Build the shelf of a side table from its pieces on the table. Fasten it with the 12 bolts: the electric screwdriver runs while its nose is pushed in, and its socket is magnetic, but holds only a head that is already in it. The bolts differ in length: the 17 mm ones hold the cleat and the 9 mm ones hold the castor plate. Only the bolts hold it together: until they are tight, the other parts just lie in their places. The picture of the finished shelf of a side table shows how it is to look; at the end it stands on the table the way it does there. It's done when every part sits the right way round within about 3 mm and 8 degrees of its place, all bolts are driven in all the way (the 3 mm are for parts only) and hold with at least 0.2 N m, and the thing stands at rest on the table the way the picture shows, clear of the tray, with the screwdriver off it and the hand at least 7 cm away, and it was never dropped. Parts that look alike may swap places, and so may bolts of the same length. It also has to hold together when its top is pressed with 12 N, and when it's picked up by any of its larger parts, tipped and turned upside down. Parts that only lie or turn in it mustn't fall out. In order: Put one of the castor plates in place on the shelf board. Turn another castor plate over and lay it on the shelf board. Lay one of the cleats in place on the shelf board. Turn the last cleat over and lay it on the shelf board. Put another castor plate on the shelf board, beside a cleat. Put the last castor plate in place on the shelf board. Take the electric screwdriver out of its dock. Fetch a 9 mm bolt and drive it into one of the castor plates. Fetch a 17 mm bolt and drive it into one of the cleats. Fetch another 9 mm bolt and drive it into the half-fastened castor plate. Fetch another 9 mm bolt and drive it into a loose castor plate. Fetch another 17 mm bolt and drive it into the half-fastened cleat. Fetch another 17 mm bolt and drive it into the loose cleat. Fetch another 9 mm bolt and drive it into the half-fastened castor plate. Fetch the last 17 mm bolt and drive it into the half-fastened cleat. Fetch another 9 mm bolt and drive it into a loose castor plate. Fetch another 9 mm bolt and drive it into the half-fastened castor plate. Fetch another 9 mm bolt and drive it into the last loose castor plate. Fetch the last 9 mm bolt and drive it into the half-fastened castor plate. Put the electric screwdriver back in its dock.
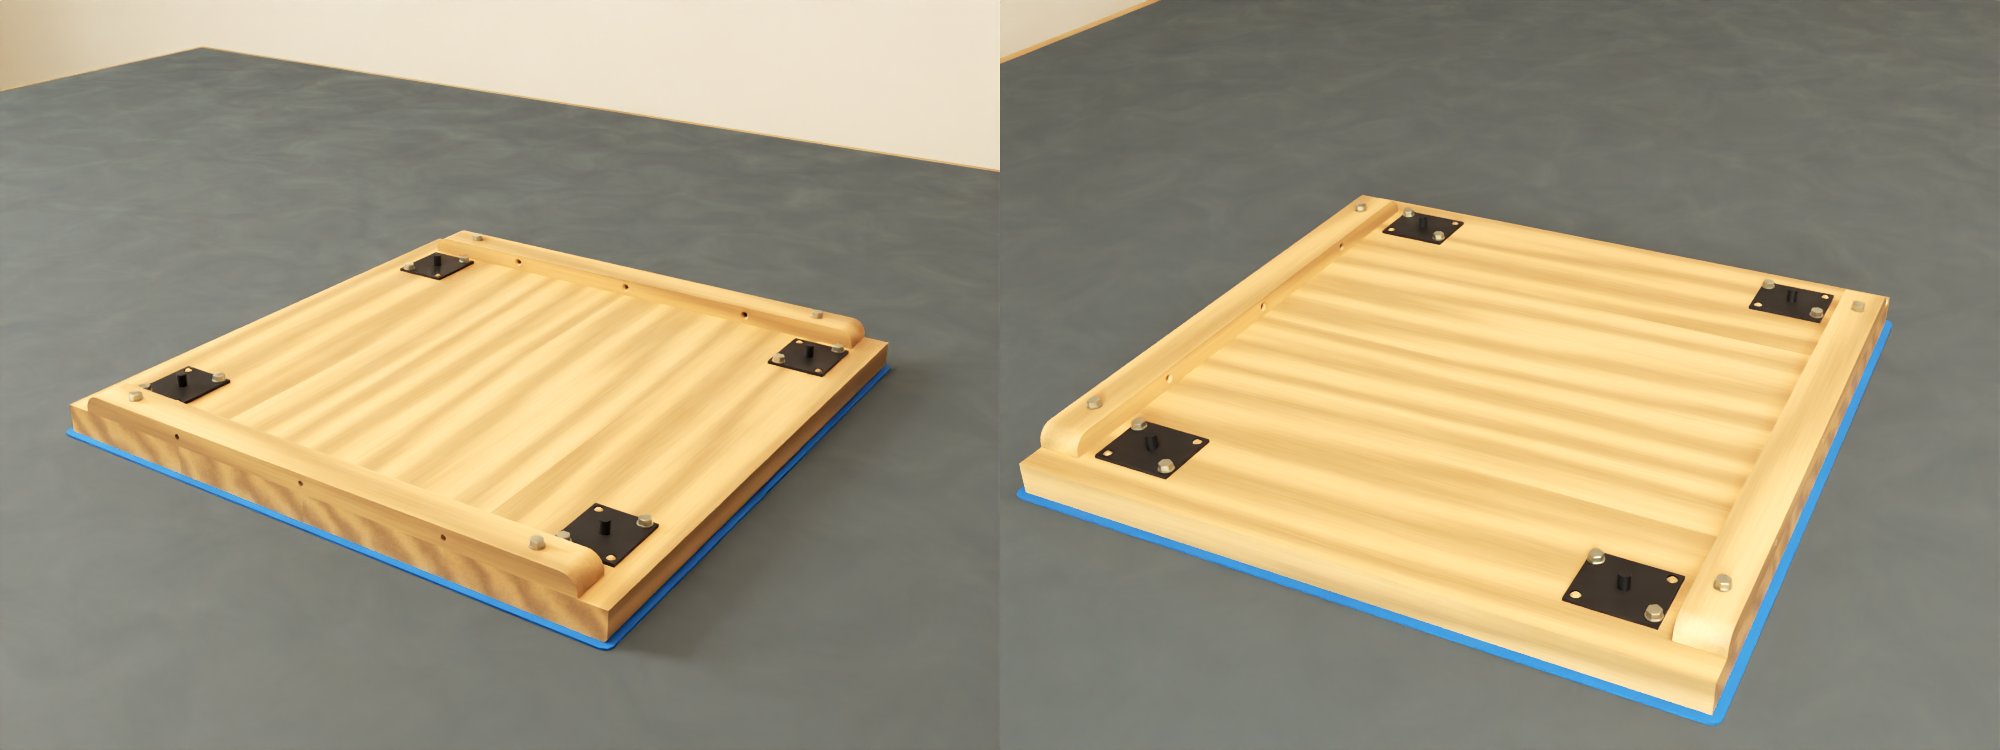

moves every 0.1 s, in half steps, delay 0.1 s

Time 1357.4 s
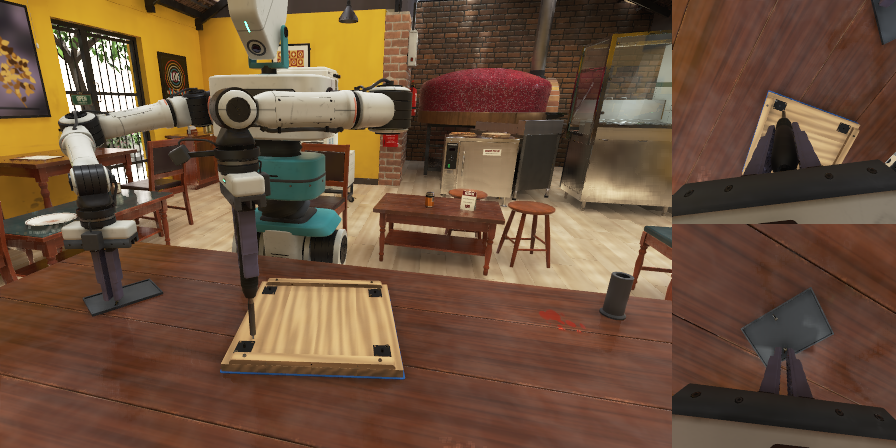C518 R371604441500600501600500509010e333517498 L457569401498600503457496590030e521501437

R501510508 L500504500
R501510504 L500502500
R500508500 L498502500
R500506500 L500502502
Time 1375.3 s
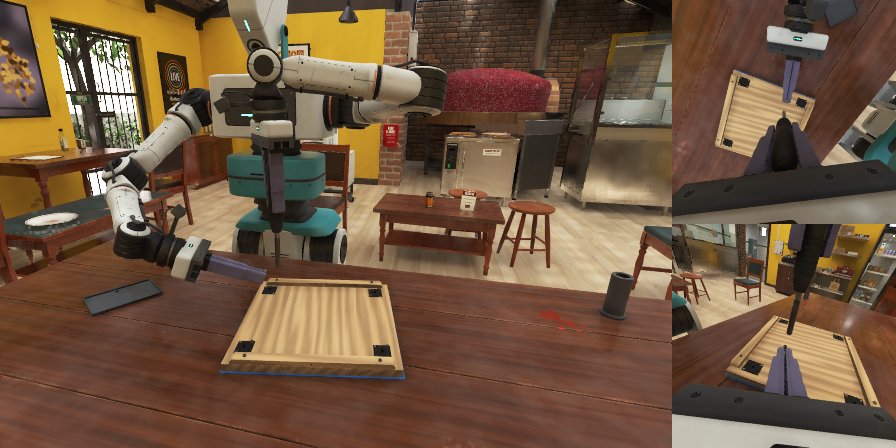C518 R461585435593535514516497401001e362545488 L465551437498600503457497590030e539493442

R523504504
R511502502500500500500
hold
hold
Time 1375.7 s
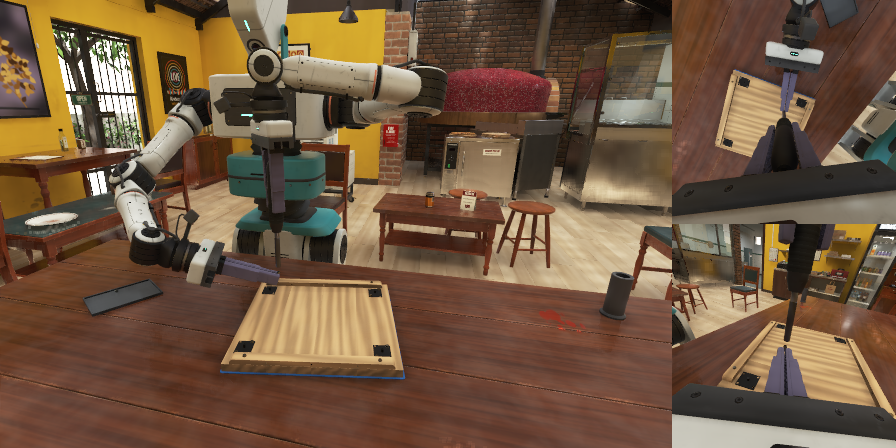C518 R467586435594532514514500401001e366547487 L465551437498600503457497590030e539493442

hold
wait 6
L500502502
L500512502
L500518502
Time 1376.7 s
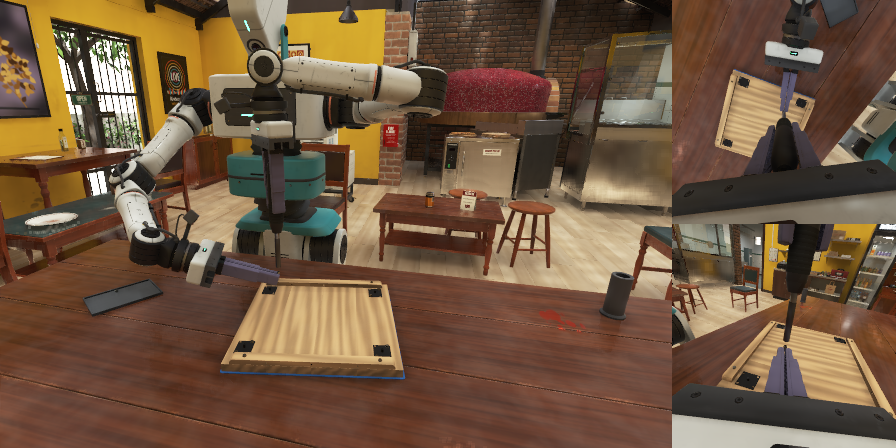C518 R467586435594532514514500401001e366547487 L465552437498600503457497590030e539493442

R500498500 L500514502
L500506500
L500502500
hold
hold
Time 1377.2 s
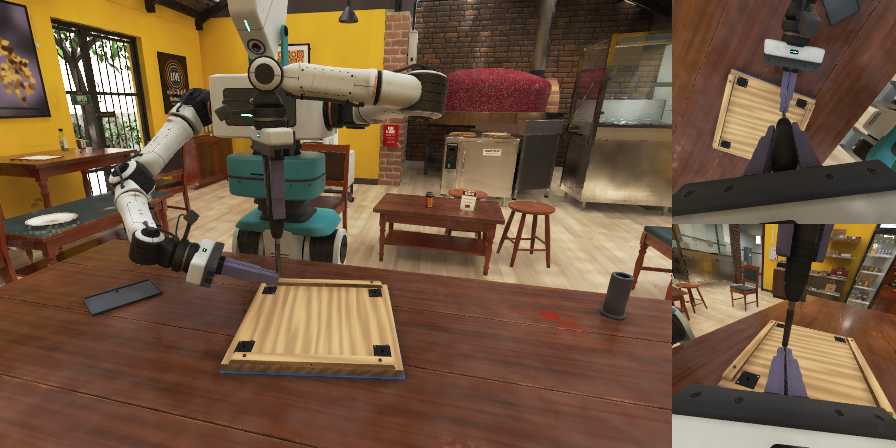C518 R467586435594532513514500401001e366547487 L465555437498600503457497590030e539494442

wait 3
L498500498
L495500497
L499500496
L502498498
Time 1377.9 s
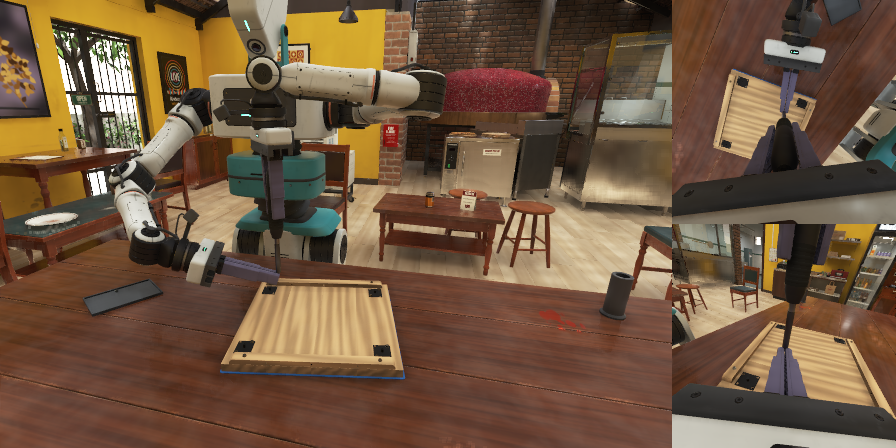C518 R467585435594532514514500401001e366547487 L464555437499600503457497590030e538494442

L504498499500500502500
L503498504
L499500506
L495500505
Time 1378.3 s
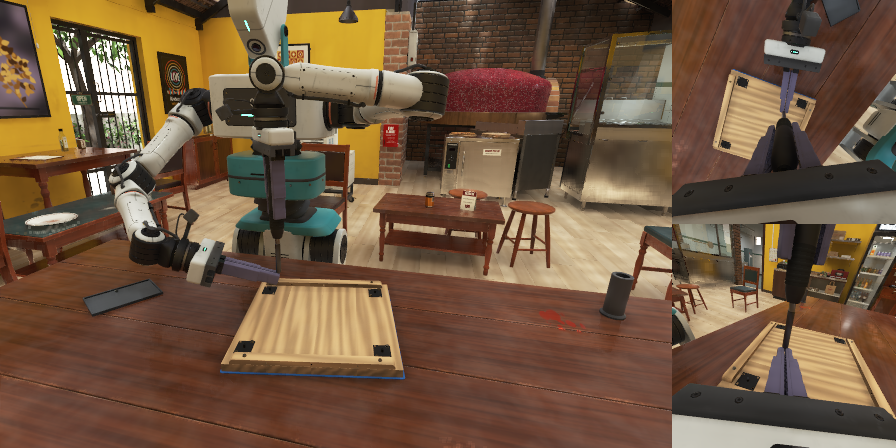C518 R467585435594532514515500401001e366547487 L465555437498600503457496590030e539495443

L494500503
L494500499
L495500497
L499500496
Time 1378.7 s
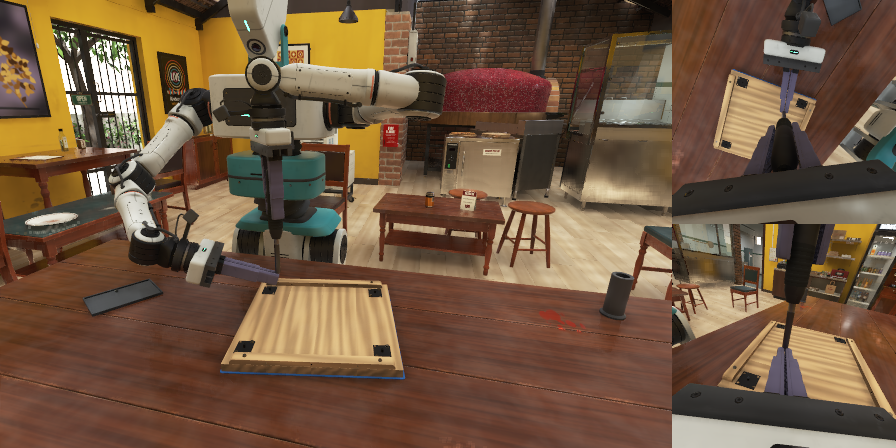C518 R466586435594532514514500401001e365547487 L464555437499600503457497590030e538494442

L501498496
L504498497
L504498501
L503500504
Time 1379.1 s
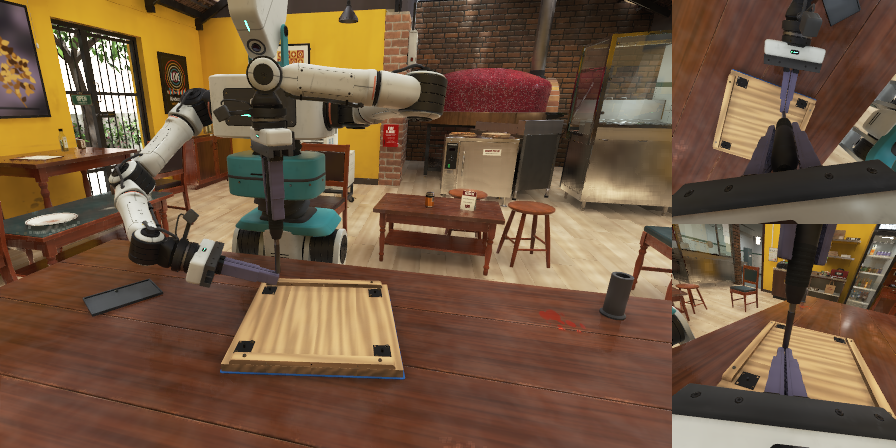C518 R467586435594532513514500401001e366547487 L464555436498600504457496590030e538495442

hold
L498500500
hold
hold
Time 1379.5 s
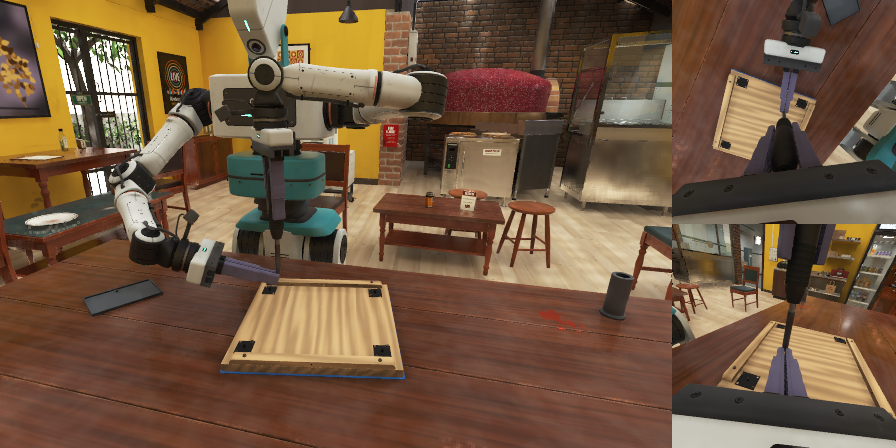C518 R467586435594532514514500401001e366547487 L464555437498600503457496590030e539495442

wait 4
R500500500500500500514
R500500500500500500507
hold
hold
hold
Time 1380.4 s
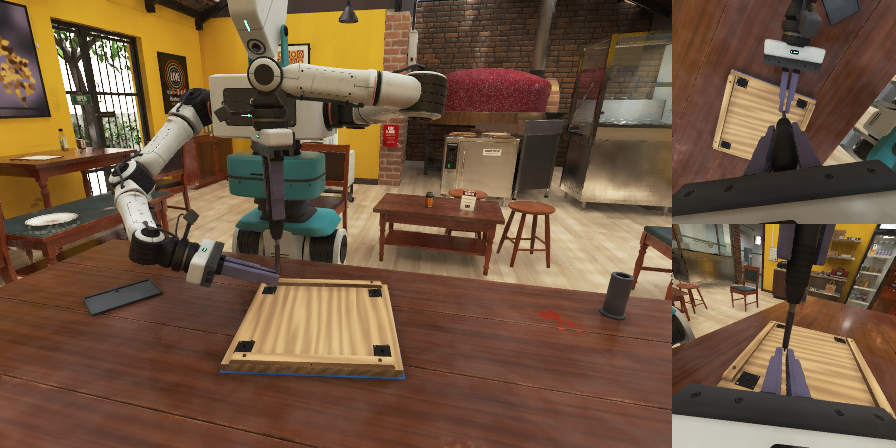C518 R467586435594532514514500401011e366547487 L464555437498600503457496590030e539495442

hold
hold
R494500501e498494498 L502494502
R487502498 L503492506
R473504499501502504500 L503498516
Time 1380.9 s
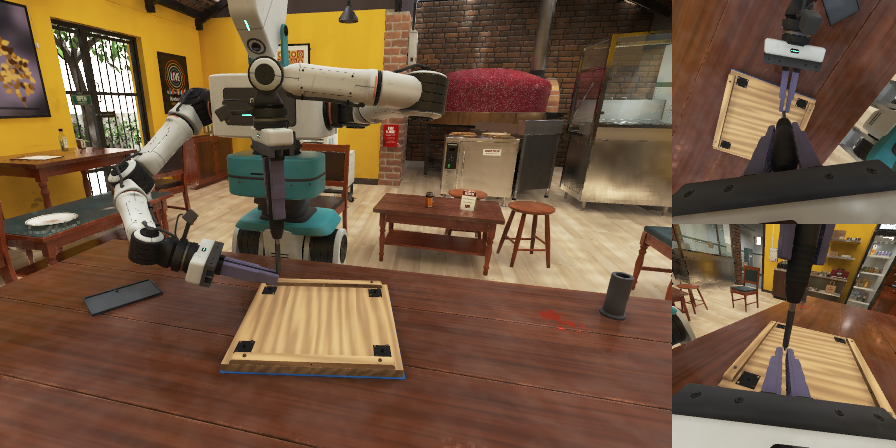C518 R466586435594532514514500401007e365547487 L465554437498600503457496590030e539494442

R458504504503502508503 L501504530
R439504509507504515500 L496514545
R423508512510506523500 L490524559
R413508516514508530500 L487534561
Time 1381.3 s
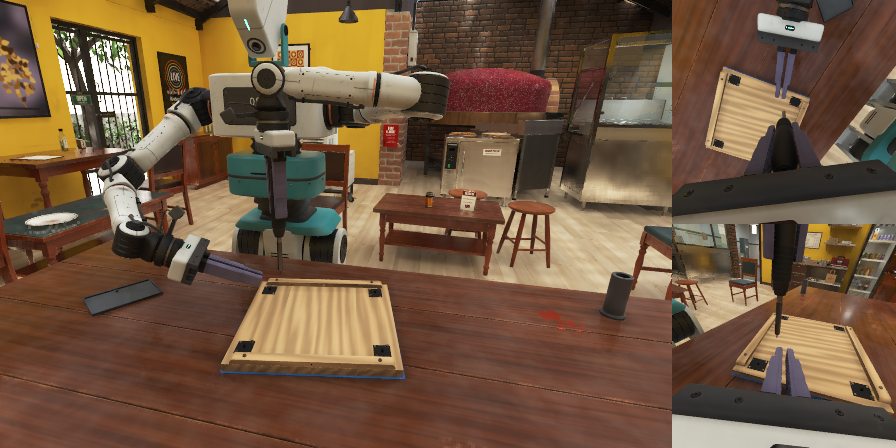C518 R455587436591540512511505401007e358544489 L464557445498600503457497590030e540495443

R409508523517510536500 L488538555
R405506525517514538500e434434518 L491536540
R405506523515514540500 L494530525
R404508519515514538500 L498522513
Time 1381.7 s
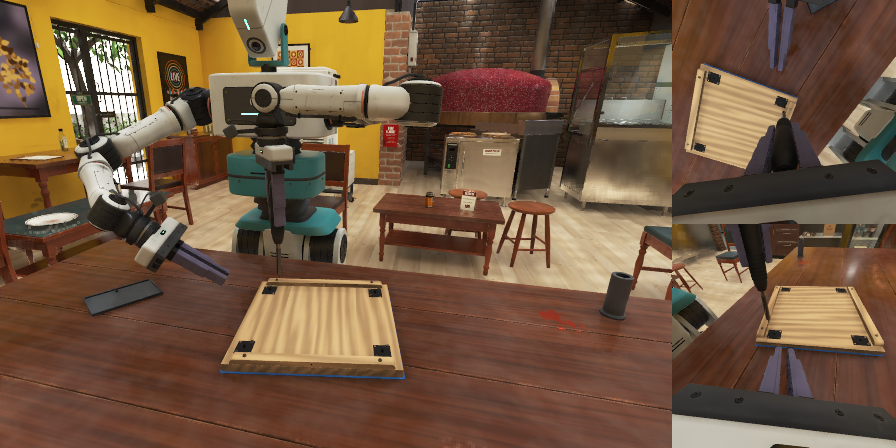C518 R435589440578562510498518402010e343532494 L462565455498600503457497590030e537498441

R402510518513516538500 L501516504
R402508520511518539500
R403504524511520539500
R403504524509520537500 L500498500
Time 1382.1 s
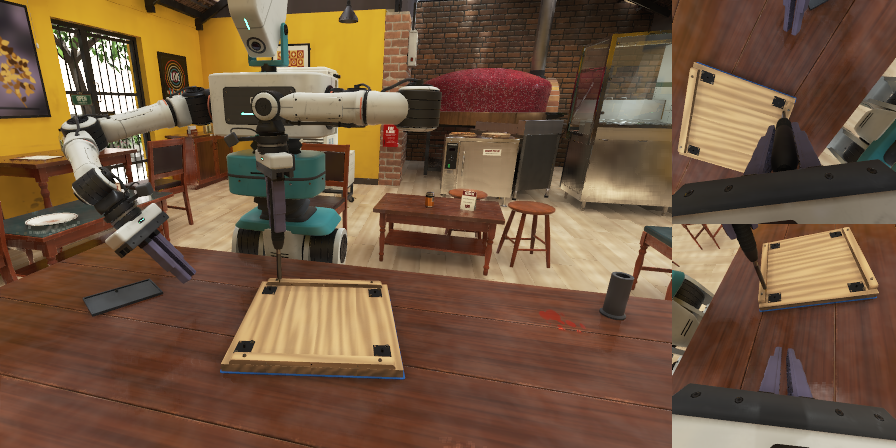C518 R414592444558581507479523405010e333519499 L462568456498600503457496590030e536501441

R404506521509522537500
R402506518507522537500
R398504518505522538500e482460522
R397502516503524538500 Le500494500
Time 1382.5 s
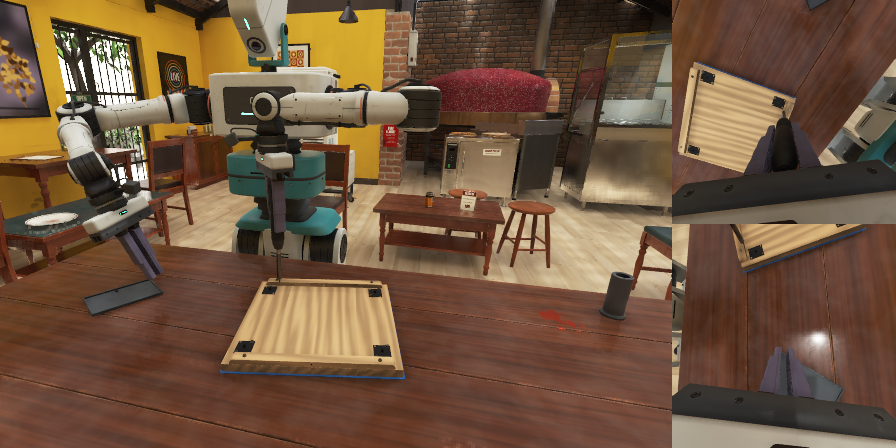C518 R392594447533594503456518412010e327511505 L462568456498600503457496590030e536501441

R401502516500524536500
R413506514500520533500
R426514515501518526500
R445518512499512518500
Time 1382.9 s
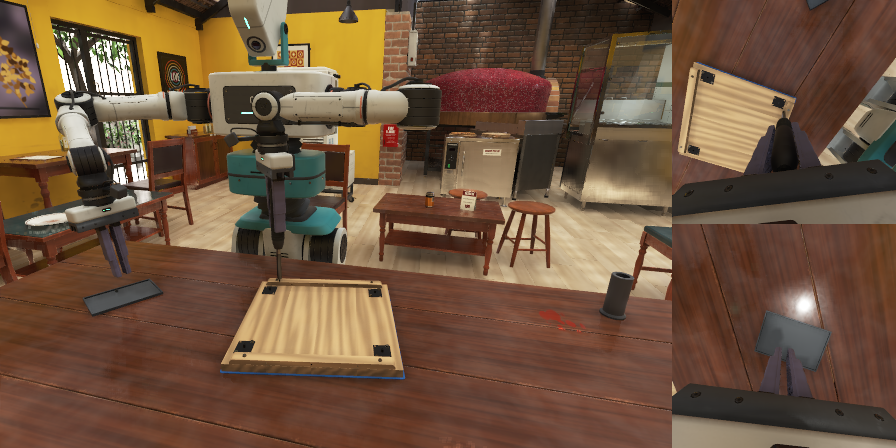C518 R372596450508600500439505421010e324504510 L462568456498600503457496590030e536500441

R467522510500506512500
R485522505501504506500
R494518503
R498510502
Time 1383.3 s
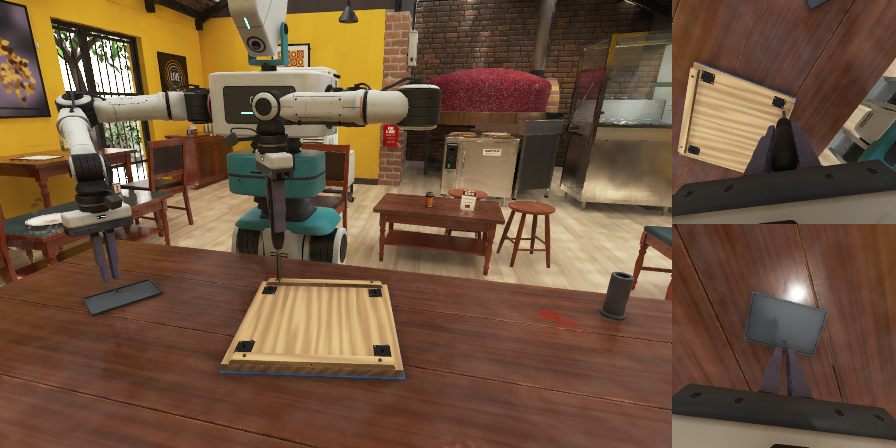C518 R365601452501600500434500425010e323505512 L462568456498600503457496590030e536500441

hold
hold
hold
hold
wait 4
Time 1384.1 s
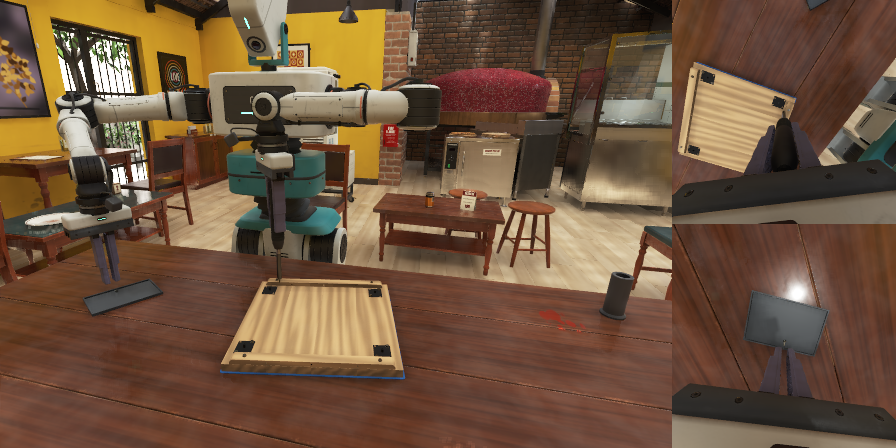C518 R365602452501600500434500425010e323505512 L462568456498600503457496590030e536500441

hold
hold
hold
hold
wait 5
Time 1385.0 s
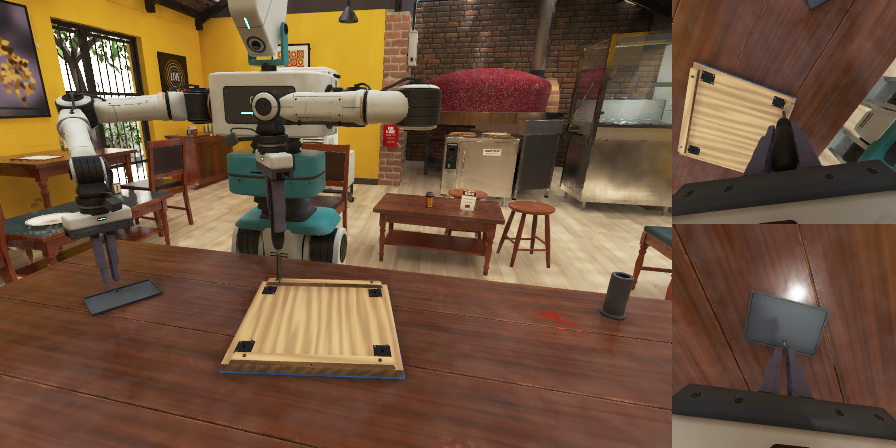C518 R365602452501600500434500425010e323505512 L462568456498600503457496590030e536500441

hold
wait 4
R504502497 L498500498
R509504494 L493502497
R513508492 L491504494
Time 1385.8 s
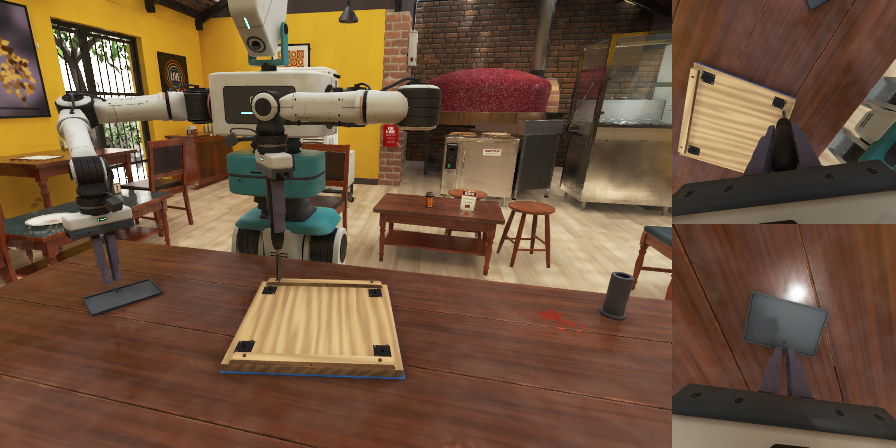C518 R365602451501600500434500425010e323505511 L461569456498600503457496590030e536500441

R516510487 L490504490
R516510487 L490504492
R516510489498500502500 L493504497
R511512492 L498504498
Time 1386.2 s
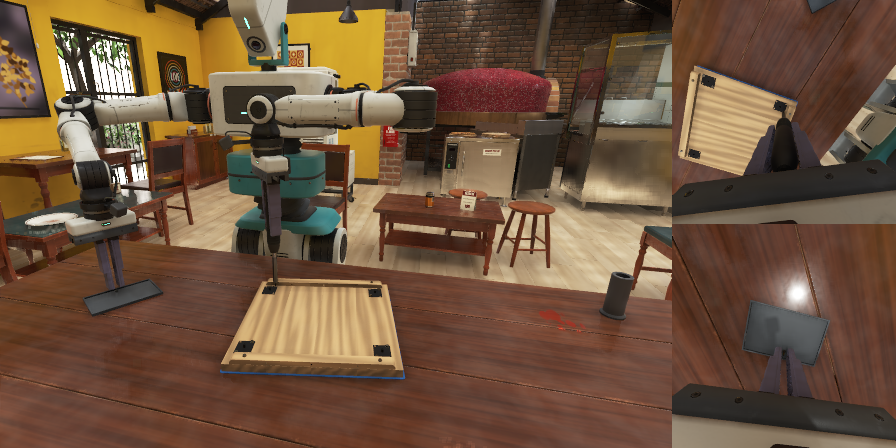C518 R369604449501600500434500425010e325507508 L459570454498600503457496590030e534501440

R508514497 L502504500
R502512498
R500508498 L500502502
R500506500
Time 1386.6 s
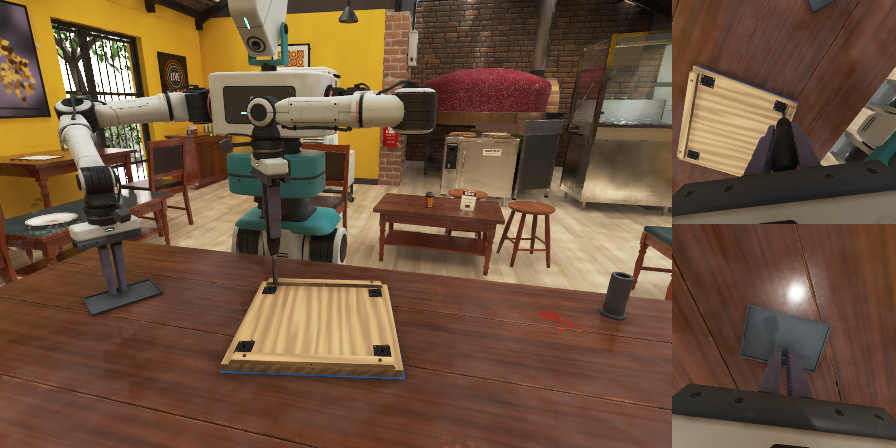C518 R370607448500600499434499425010e327508505 L459571454498600503457496590030e534501440

R500504500500500500497 L500500500
L500500500
hold
hold
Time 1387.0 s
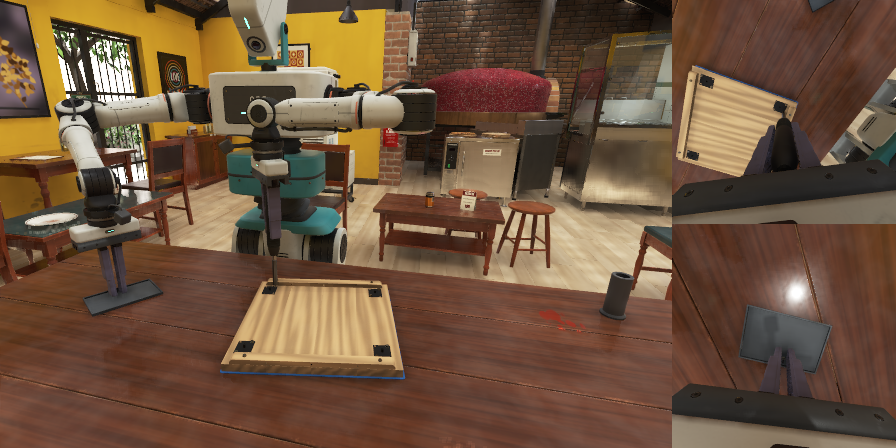C518 R370607448500600499434499425010e327508505 L459572454498600503457496590030e534502440

hold
hold
hold
R500500500500500500497
hold
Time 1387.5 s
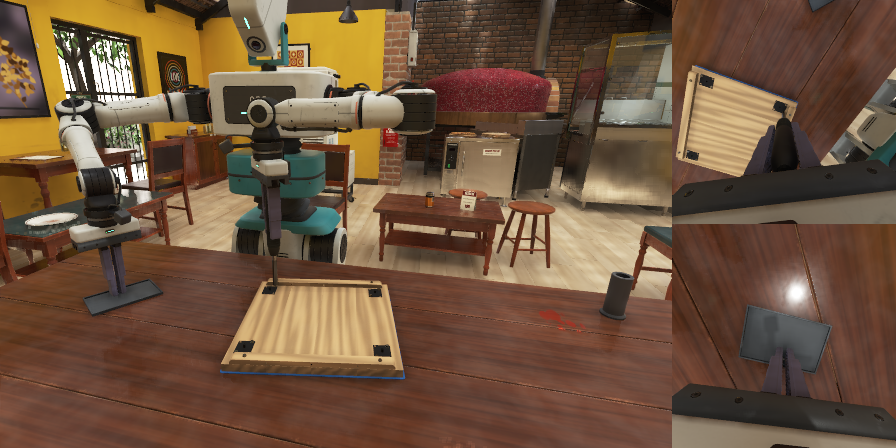C518 R370607448500600499434499425006e327508505 L459572455498600503457496590030e534502440

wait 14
L500502498
R503498495 L500504498
R506500491
R508500486
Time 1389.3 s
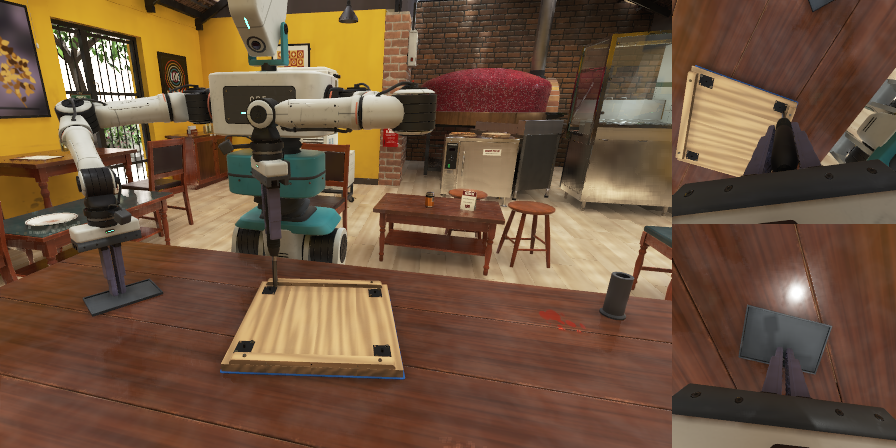C518 R370607448500600499434499425006e327508505 L459572454498600504457496590030e534502440

R508500486 L502500498
R506500487 L504500499
R504500491 L504500501
R503498495500500500504 L501500504
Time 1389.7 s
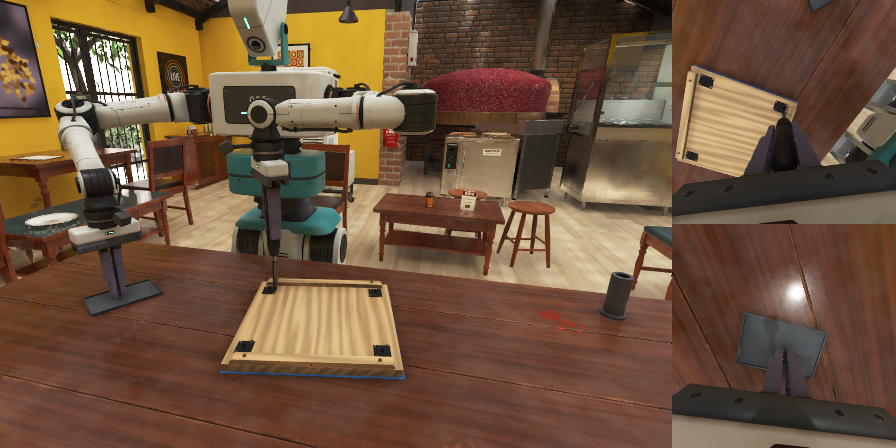C518 R372607444500600499434499425006e329509502 L460572454498600504457495590030e535502440

L497500505
R500500500 L496498503
L496498499
L497500494
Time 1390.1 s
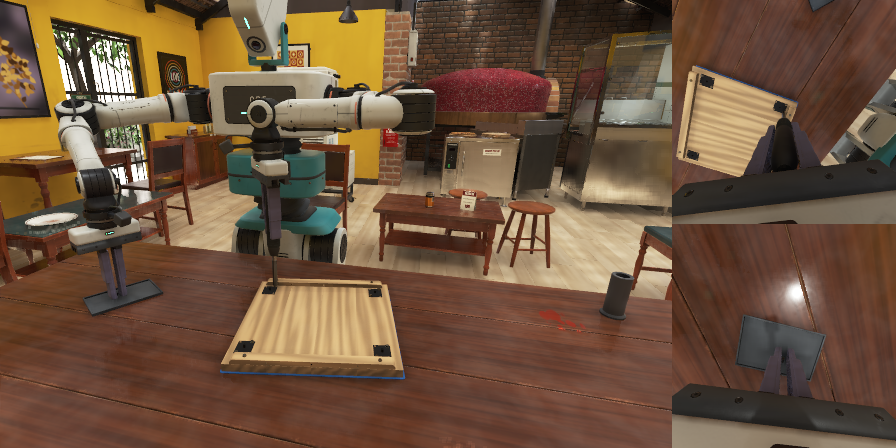C518 R372607444500600499434499425010e329509502 L459572455498600503457497590030e534502440

R500498500
R498496500 L499500496
R496488503 L502502500
R493482507502500502503 L500506502
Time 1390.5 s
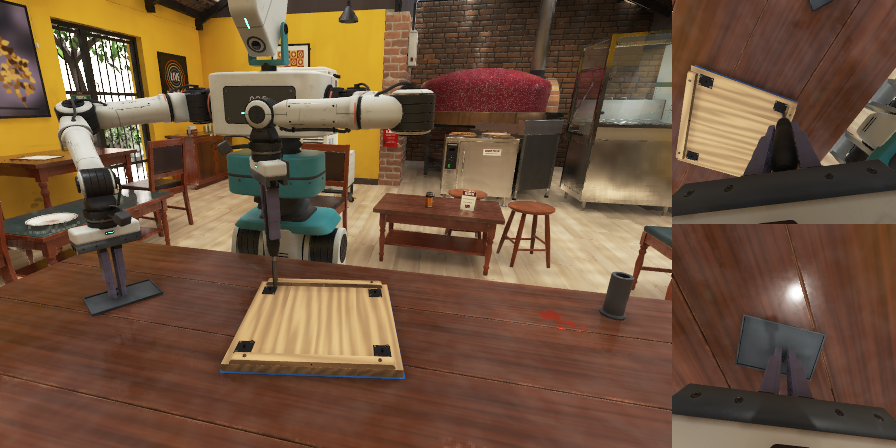C518 R372607444500600499434499425010e329509502 L459572454499600504457496590030e533502440

R484480513505500505500 L500510502
R477482518508500509500 L500512500
R481488518507500507500 L500512500
R488494510505500505497
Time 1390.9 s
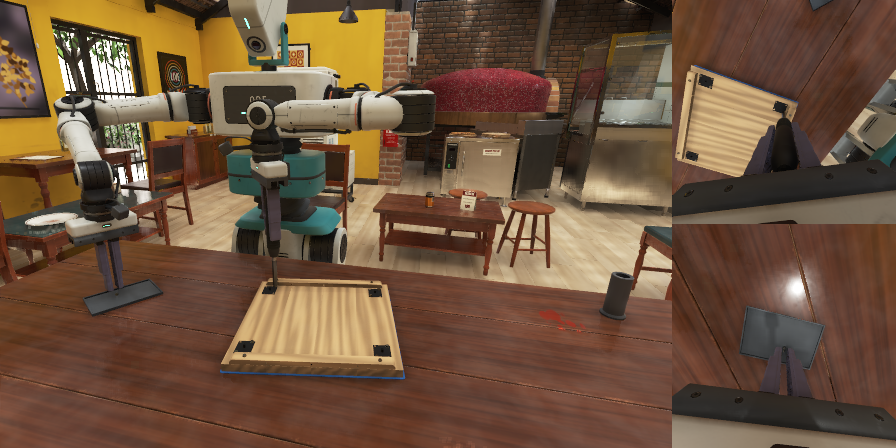C518 R369603447496600503434499425011e328506503 L459573454498600503457496590030e534502440

R493498505 L500510500
hold
R500500500
L500510500
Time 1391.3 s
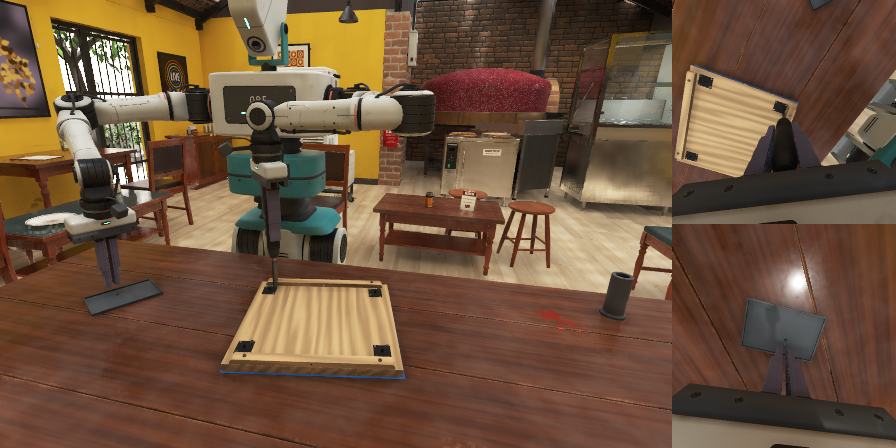C518 R367602449494600505434499425007e328506503 L459573454498600504457496590030e534503440

L498510500
hold
hold
L500512500
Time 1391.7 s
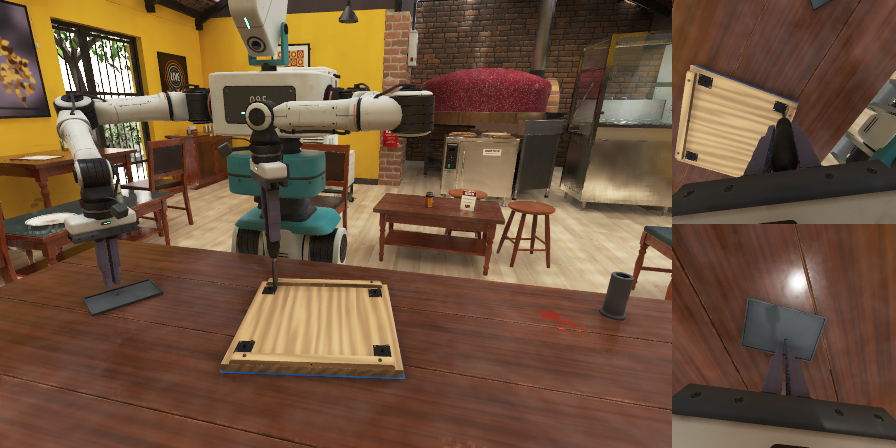C518 R367602449494600505434500425007e328506503 L459573454499600503457496590030e533503440

hold
hold
hold
hold
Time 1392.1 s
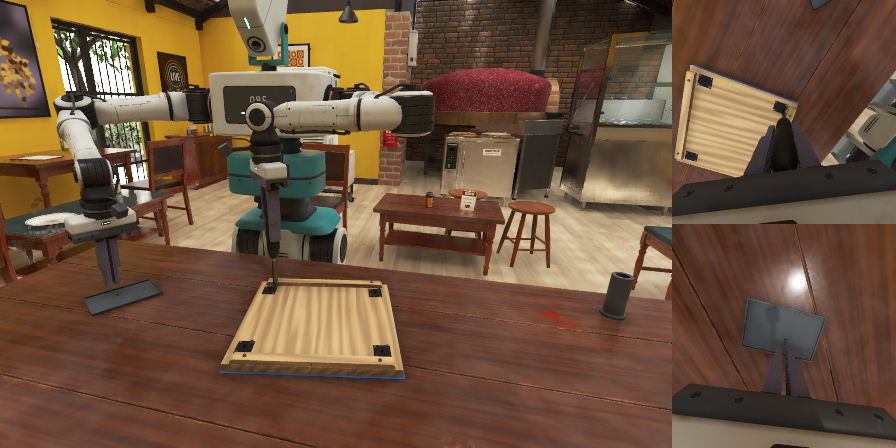C518 R367602449494600505434499425007e328506503 L459573454499600503457496590030e533503440

hold
hold
hold
hold
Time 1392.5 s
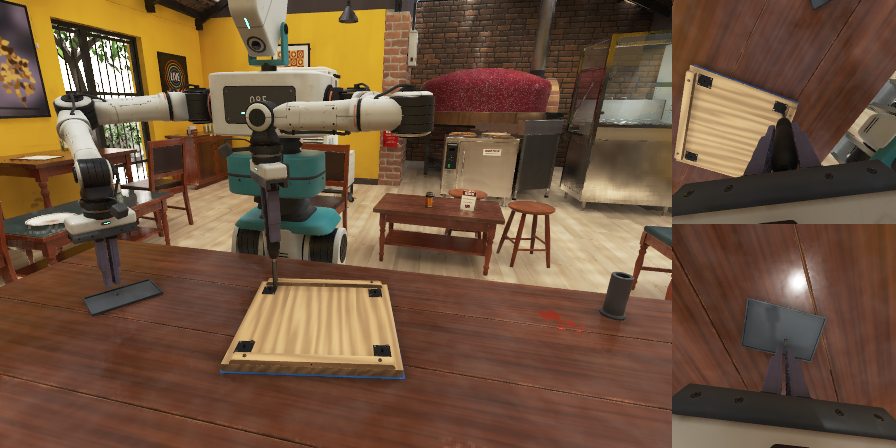C518 R367602449494600505434500425007e328506503 L459573454499600504457496590030e533503440

L500510500
hold
hold
hold
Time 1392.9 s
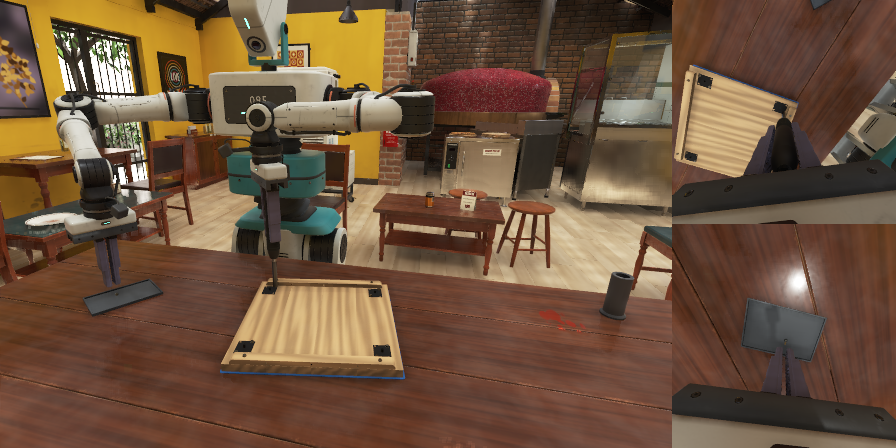C518 R367602449494600505434500425007e328506503 L459574454499600504457496590030e533503440

hold
hold
L500510500
hold
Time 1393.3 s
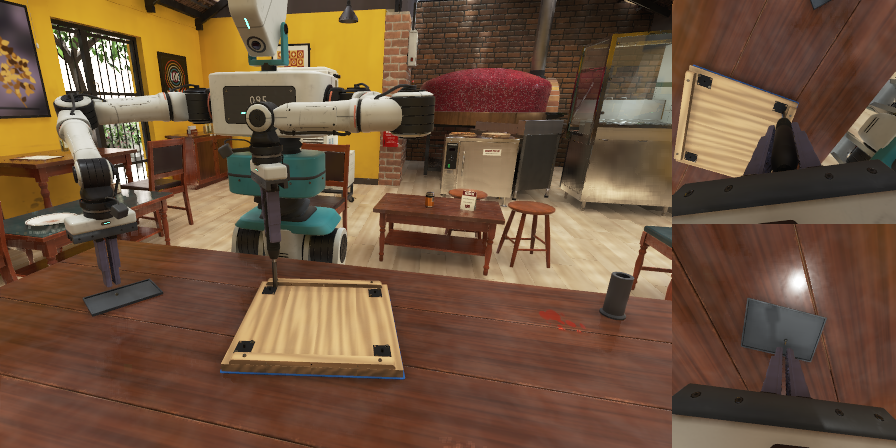C518 R367602449494600505434500425007e328506503 L459574454499600504457496590030e533503440

hold
hold
hold
hold
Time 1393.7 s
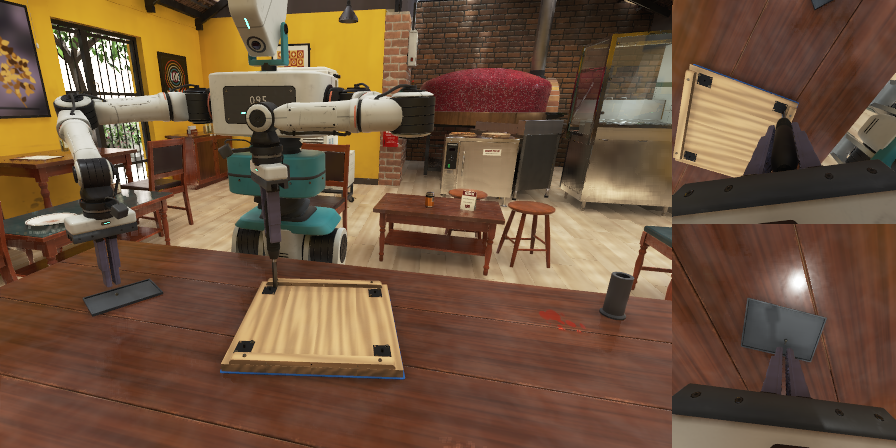C518 R367602449494600505434500425007e328506503 L459574454499600504456496590030e533503440

hold
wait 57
L500508498
R502506498500498500500 L500502498
R503512495500496500500 L500494498
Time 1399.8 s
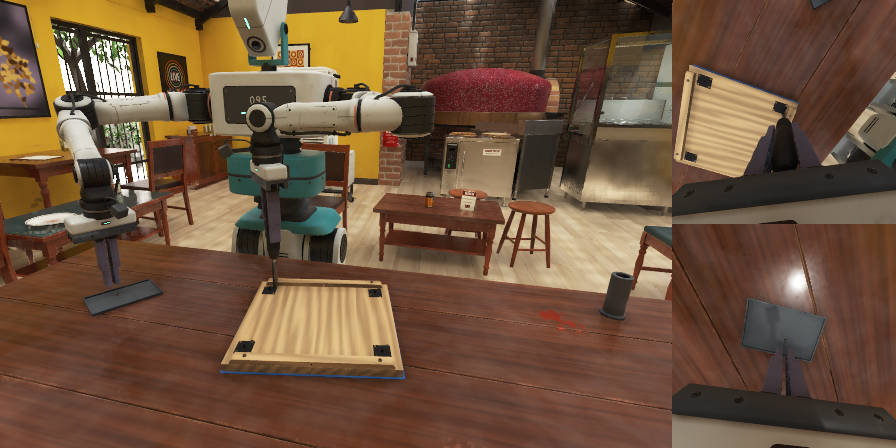C518 R367602449494600505434500425007e328506503 L459574454499600504457496590030e533503440

R503516495500494500500 L499478496
R504518497 L503462493
R502516500500498500500 L508446488
R500514500 L515442481
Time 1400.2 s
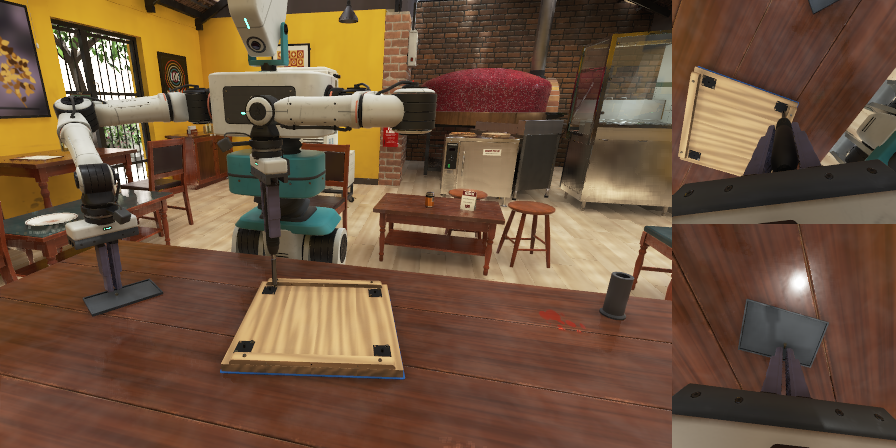C518 R368605448494600505437500423007e329507502 L459569453498600503457496590030e534501440

R500512498 L521434470
R500510498 L525430461
L528430454
R500504500500500500493 L530436454
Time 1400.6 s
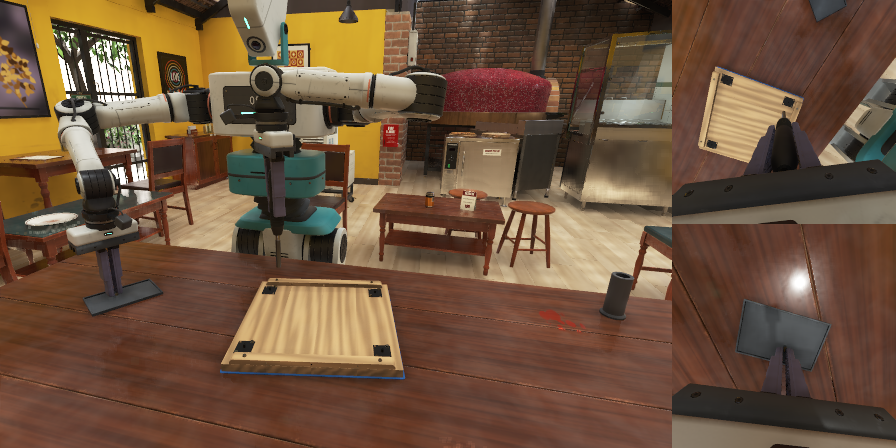C518 R368608448494600505437500422007e329509501 L464555447498600503457496590030e539494442

L525448461
L519464470
L513484479
L506502487
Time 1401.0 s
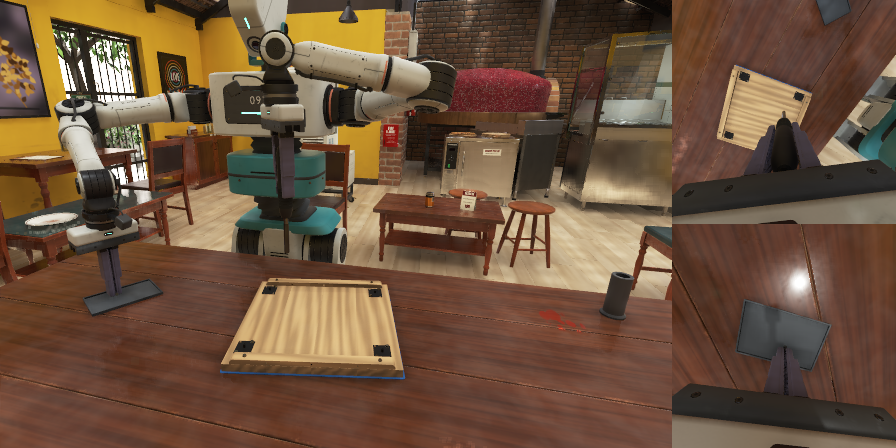C518 R368608448494600505437500422001e329509501 L470543439498600503457496590030e543490445

L503510493
L500510500
hold
hold
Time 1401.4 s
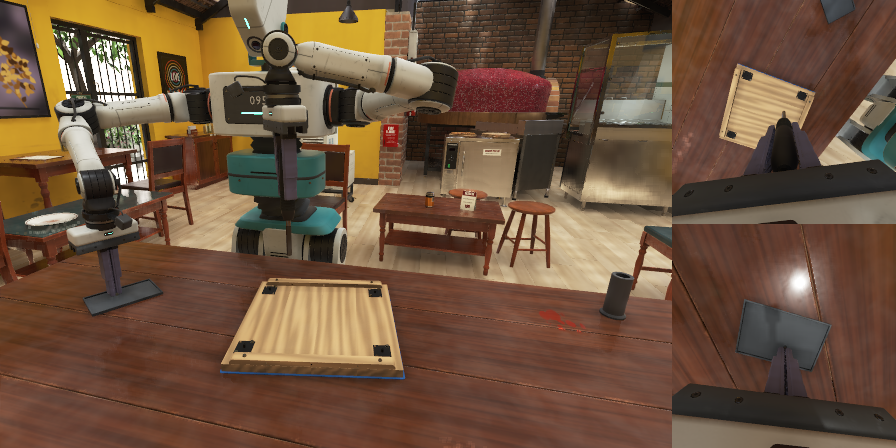C518 R368608448494600505437500422001e329509501 L471545437498600503457496590030e544491445

hold
hold
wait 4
R498500500 L496502499e498494500
R498494500 L489508498
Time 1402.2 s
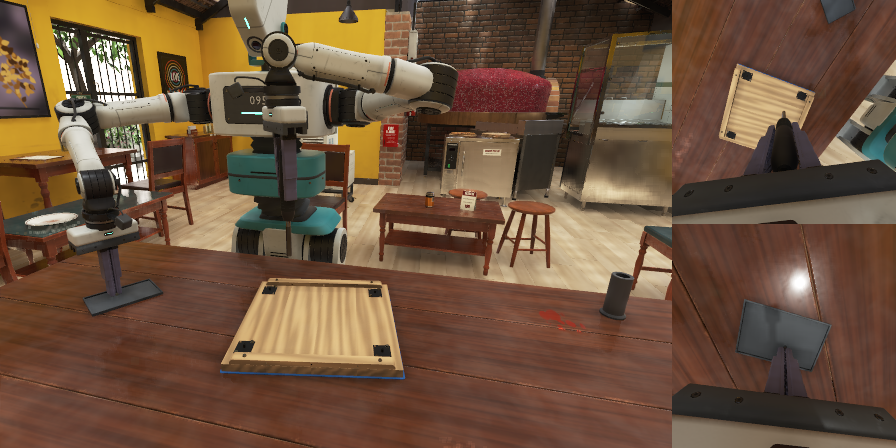C518 R368608448494600505437500422001e329509501 L471545437498600503457496590030e544491445

R504484499500498498500 L483512497
R518474497501496494500 L482518499
R536474496502492487500 L480520500
R557478492502488479500e504494491 L482516499
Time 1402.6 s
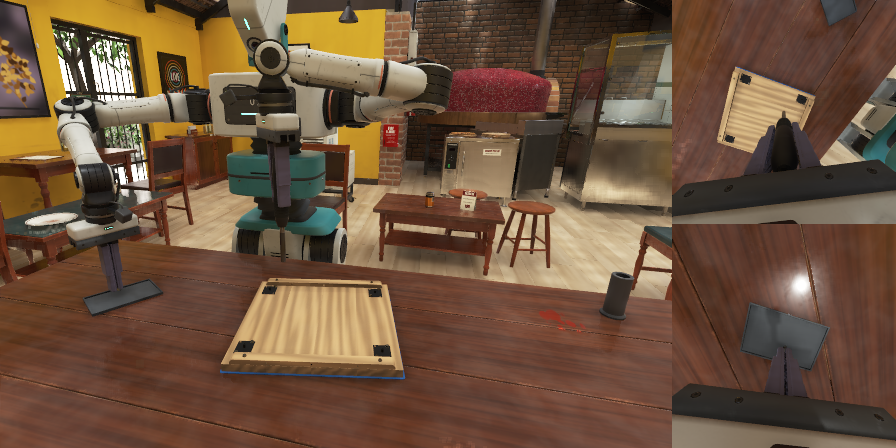C518 R371604447497600505439502421001e329508502 L467549437498600503457496590030e541492444

R577482488503482469500 L487512498
R595480485501478461500 L494504499
R607482485500476455500
R613486482498476454500
